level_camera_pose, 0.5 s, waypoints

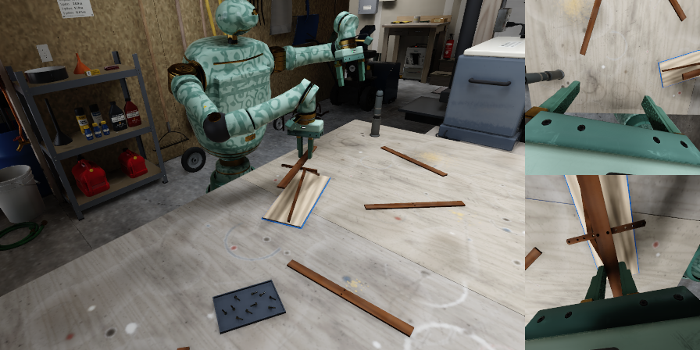R 119 462 968, 0 100 0, -90 0 44, 23. L 340 289 1265, 13 97 -20, -83 0 -56, 110. Base. Camera 601, -3 48 87, 100 6 0
R530616492500600500410500544023 L585572566513597480417500444110 B500500500

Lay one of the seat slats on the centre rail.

R530617492501600500411501545013
